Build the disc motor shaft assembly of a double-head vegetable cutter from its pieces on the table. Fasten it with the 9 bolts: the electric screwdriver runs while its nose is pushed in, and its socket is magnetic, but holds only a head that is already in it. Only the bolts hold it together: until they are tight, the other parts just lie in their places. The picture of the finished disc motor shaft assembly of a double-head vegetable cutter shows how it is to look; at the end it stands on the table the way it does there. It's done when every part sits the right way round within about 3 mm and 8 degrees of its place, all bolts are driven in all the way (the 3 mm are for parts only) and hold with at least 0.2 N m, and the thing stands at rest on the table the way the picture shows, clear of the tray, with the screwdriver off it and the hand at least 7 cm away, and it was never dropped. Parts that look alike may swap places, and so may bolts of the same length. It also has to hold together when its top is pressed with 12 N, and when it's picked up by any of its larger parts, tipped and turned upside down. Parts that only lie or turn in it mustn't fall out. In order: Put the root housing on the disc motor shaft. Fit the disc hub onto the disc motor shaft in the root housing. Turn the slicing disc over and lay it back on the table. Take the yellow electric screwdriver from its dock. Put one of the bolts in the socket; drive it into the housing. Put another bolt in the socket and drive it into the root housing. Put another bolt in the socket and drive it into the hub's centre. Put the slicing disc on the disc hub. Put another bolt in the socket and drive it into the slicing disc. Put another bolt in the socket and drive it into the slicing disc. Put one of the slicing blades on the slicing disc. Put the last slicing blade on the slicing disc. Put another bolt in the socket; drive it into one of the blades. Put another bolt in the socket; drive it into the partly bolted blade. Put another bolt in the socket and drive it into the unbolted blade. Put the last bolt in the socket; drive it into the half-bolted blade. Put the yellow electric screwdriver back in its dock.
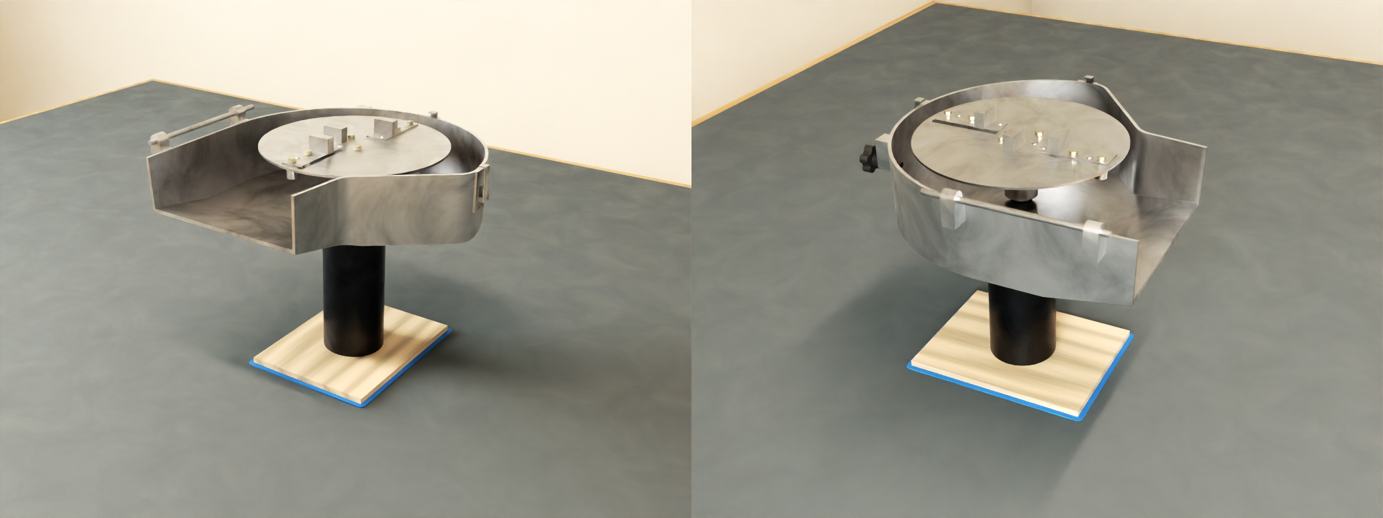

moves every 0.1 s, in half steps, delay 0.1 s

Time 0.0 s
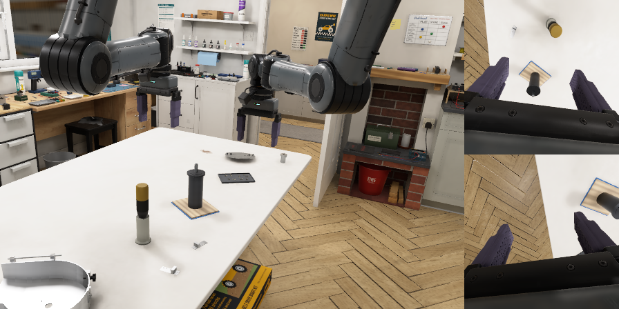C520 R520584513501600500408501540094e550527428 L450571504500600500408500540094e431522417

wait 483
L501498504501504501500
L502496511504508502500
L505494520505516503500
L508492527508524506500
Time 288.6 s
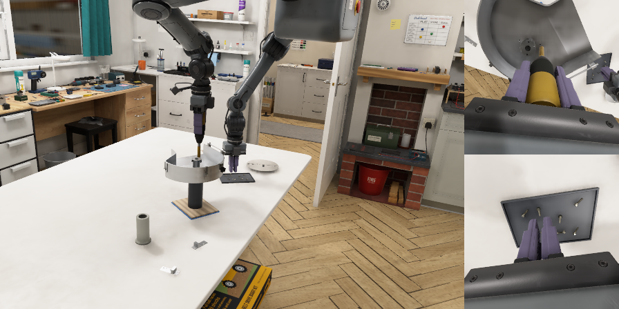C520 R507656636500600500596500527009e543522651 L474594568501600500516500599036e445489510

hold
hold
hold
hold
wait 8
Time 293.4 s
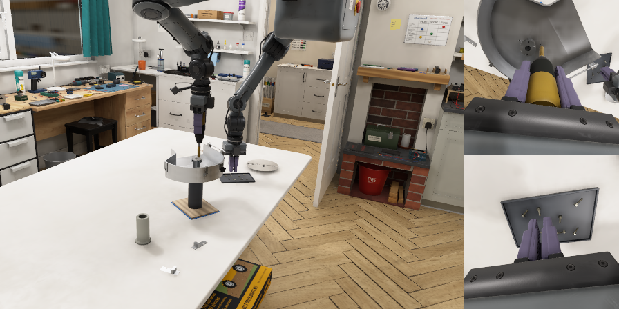C520 R507656636500600500596500527009e543522651 L474594568501600500516500599036e445489510

hold
L499500499
L499504499
L500510497
L500514494
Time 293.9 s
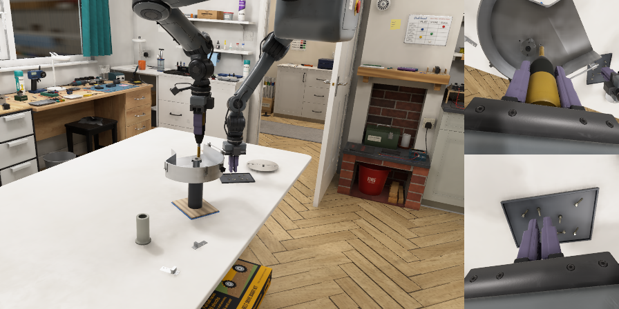C520 R507656636500600500596500527009e543522651 L474594567501600500516500599036e445489510

L499514496
L499510499
L500504500
L500502500
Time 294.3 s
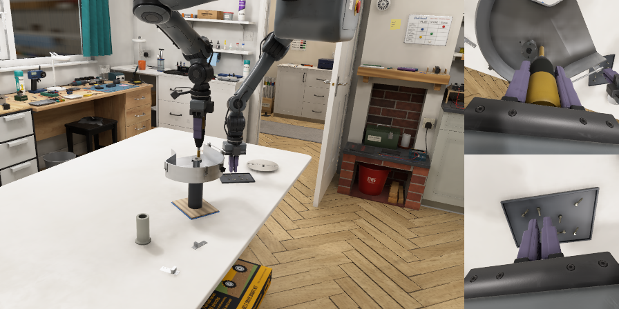C520 R507656636500600500596500527009e543522651 L474597567501600500516500599036e446491509

L499502501
hold
hold
L500502497
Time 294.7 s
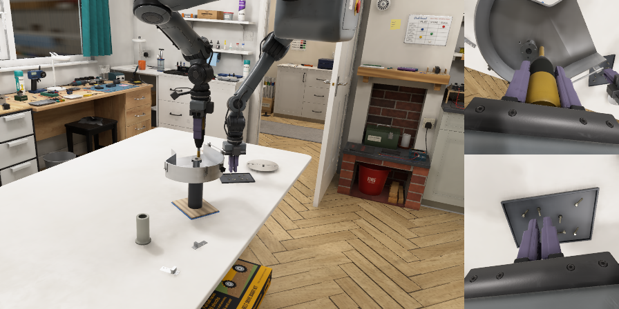C520 R507656636500600500596500527009e543522650 L474598567501600500516500599036e446491510

hold
hold
L501502499
L501502501
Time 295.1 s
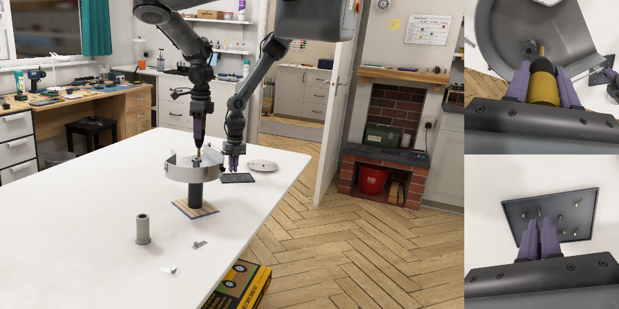C520 R507656636500600500596500527009e543522650 L474598566501600501516499599036e446491509

hold
L499502501
Le499496501
L497502500
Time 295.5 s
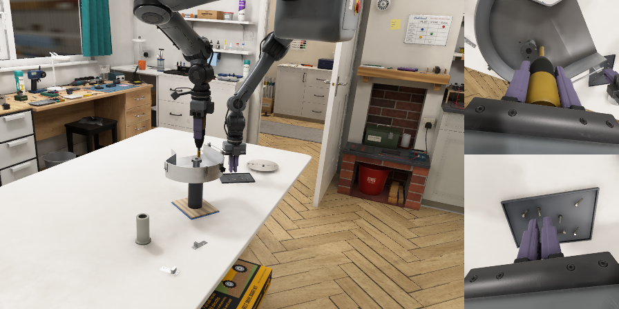C520 R507656636500600500596500527009e543522650 L474598567501600500516500599036e446491510

L499502499
hold
L501502499
L503504500
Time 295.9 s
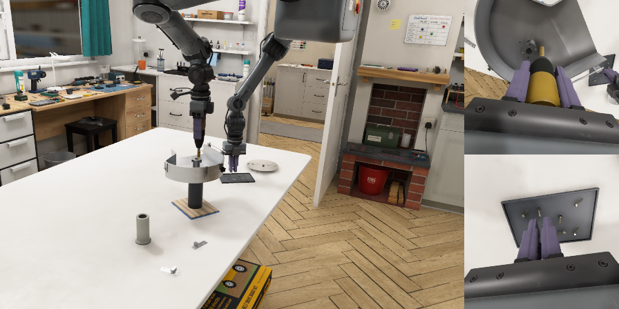C520 R507656636500600500596500527009e543522651 L474598566501600500516499599036e446491510

L501504501
L500502503
L499502501
hold
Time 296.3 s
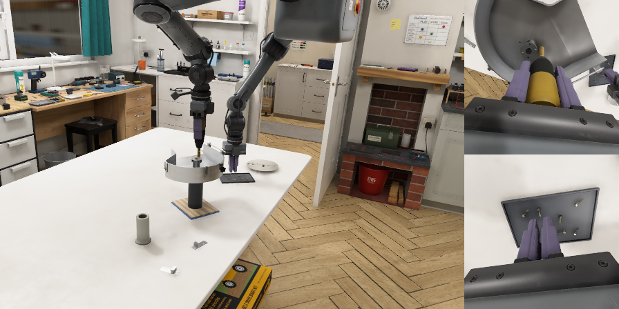C520 R507656636500600500596500527009e543522651 L474598567500600500516500599036e446491510

L499504499
hold
L500504500
hold
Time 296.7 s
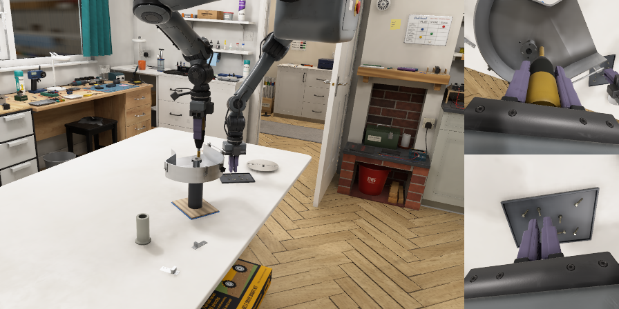C520 R507656636500600500596500527009e543522651 L474598567501600500516500599036e446491510

hold
hold
L499502499
L500498500
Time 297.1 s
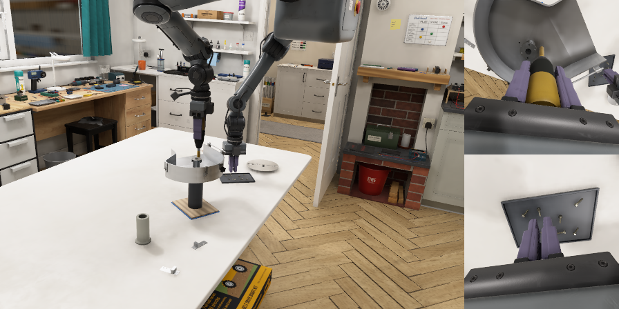C520 R507656636500600500596500527009e543522651 L474598567500600500516500599036e446491510

L500494500
L501496501
hold
L499498501
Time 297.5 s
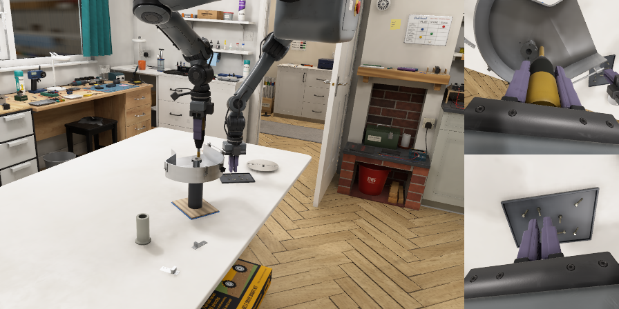C520 R507656636500600500596500527009e543522651 L474598567500600501516499599036e446491510

hold
L499498499
L500498497
hold
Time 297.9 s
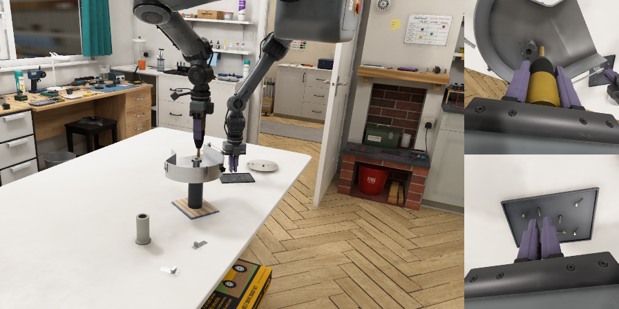C520 R507656636500600500596500527009e543522651 L474598567501600500516500599036e446491510

L501498499
L503500500
hold
L500498503
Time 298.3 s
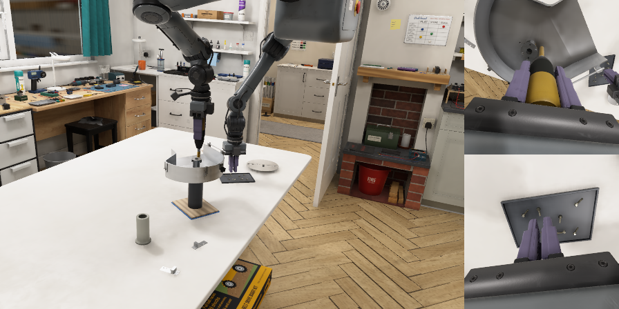C520 R507656636500600500596500527009e543522651 L474598566500600501516499599036e446491510

hold
L499498501
L499500499
L497500497
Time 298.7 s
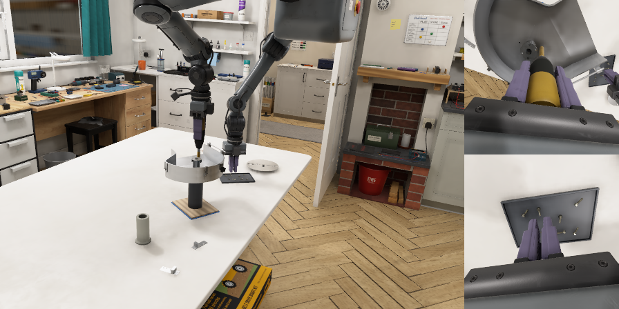C520 R507656636500600500596500527009e543522651 L474598567500600500516500599036e446491510

hold
L501500499
hold
hold
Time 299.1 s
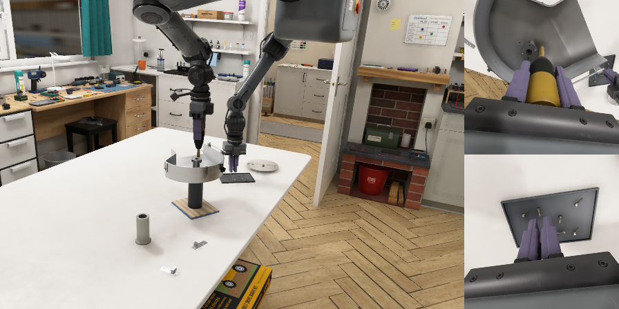C520 R507656636500600500596500527009e543522651 L474599566501600501516499599036e446491509

L500498500
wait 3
L500500500
L500506500
L500508500
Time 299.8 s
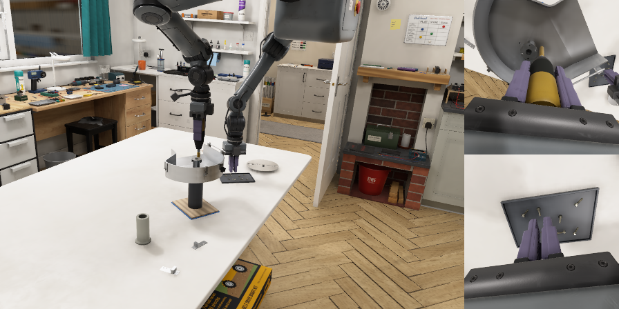C520 R507656636500600500596500527009e543522651 L474599566500600501516499599036e446491510

L500508500
L501512499
L501514499
hold
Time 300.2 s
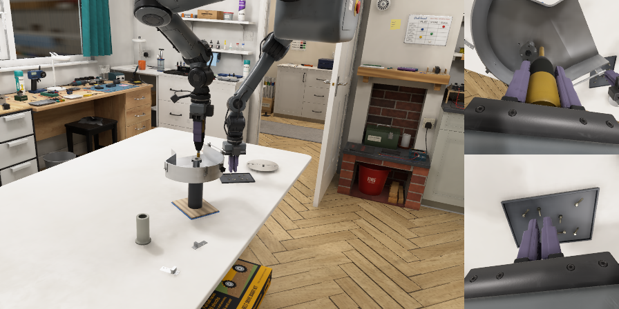C520 R507656636500600500596500527009e543522651 L474601567500600500516500599036e446492510

L501510499
hold
hold
hold
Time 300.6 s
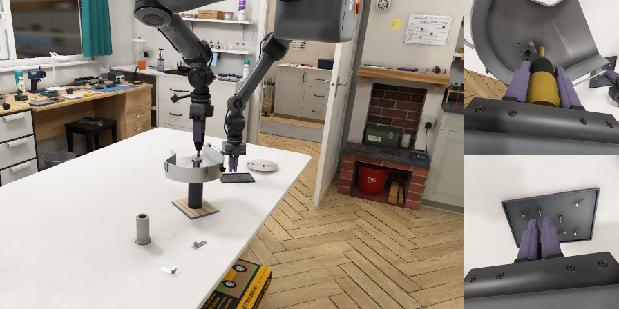C520 R507656636500600500596500527009e543522651 L474601567500600500516500599036e447492510

hold
L501510499
hold
hold
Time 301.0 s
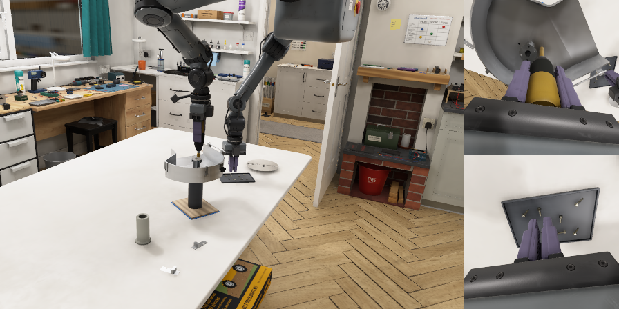C520 R506656636500600500596500527009e543522651 L474601567500600500516500599036e447493511

L500510497
hold
L501510499
L501510499
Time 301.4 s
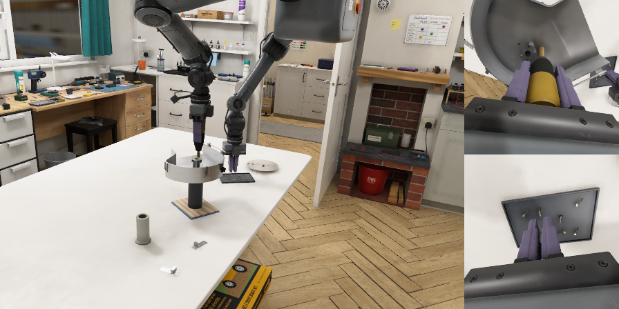C520 R507656636500600500596500527009e543522651 L474601567501600500516500599036e447493510

hold
hold
hold
L500510497
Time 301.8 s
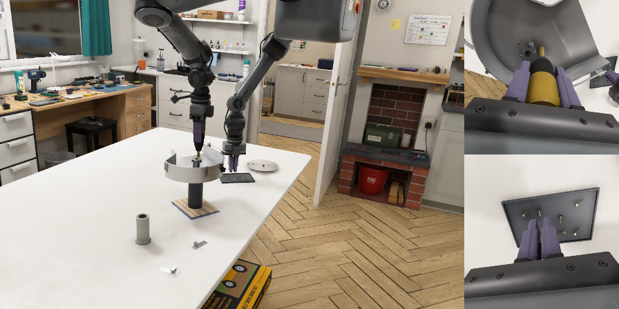C520 R507656636500600500596500527009e543522651 L474601567500600500516500599036e447493510

hold
L501512499
hold
hold
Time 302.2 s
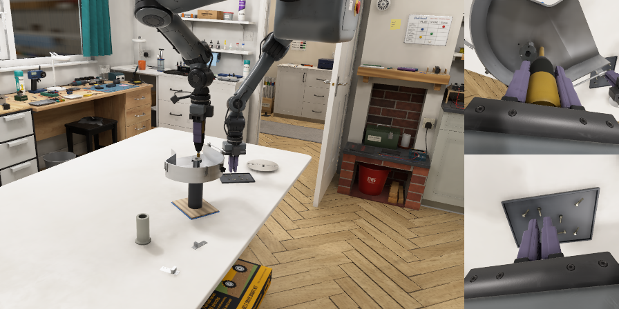C520 R506656636500600500596500527009e543522651 L474601567501600500516500599036e447493510

hold
hold
hold
hold
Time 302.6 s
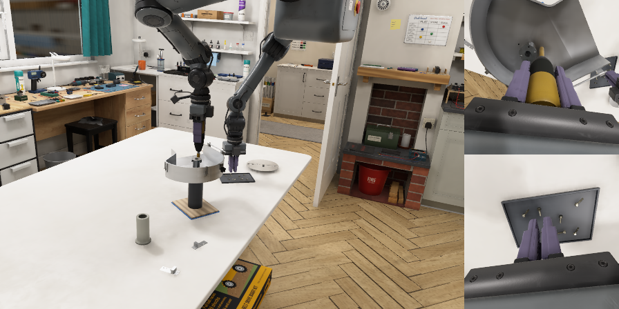C520 R507656636500600500596500527009e543522651 L474601567500600500516500599036e447493511

hold
hold
hold
hold
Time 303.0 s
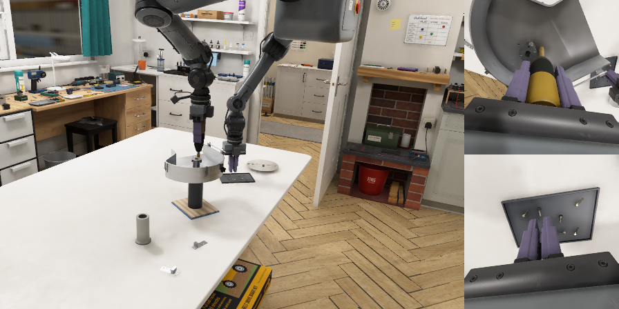C520 R507656636500600500596500527009e543522651 L474601567500600500516500599036e447493511

hold
L500512497
hold
hold
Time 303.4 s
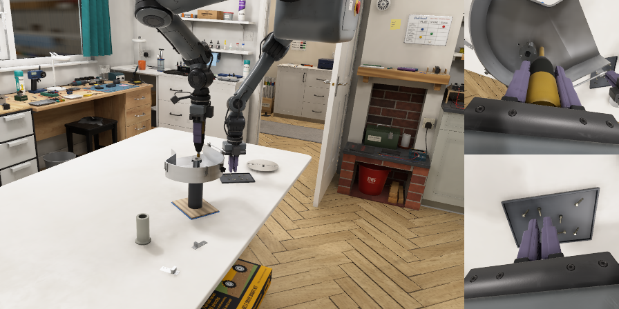C520 R506656636500600500596500527009e543522651 L474601567501600500516500599036e447493510

hold
hold
hold
hold
